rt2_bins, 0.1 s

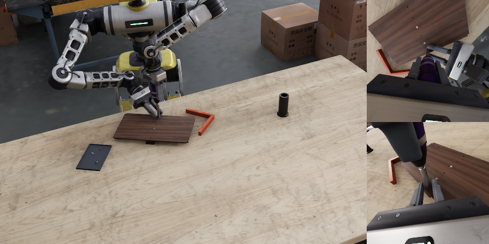R 345 37 35, 67 56 -49, 65 -76 0, 22. L 353 42 133, 0 1 -100, -81 -58 -1, 33. Base. Camera 1942 86 1139, -81 3 -59, 9 99 -7

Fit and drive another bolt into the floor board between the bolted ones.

0 128 128 128 128 128 128 205 128 128 128 128 128 128 220 128 128 128
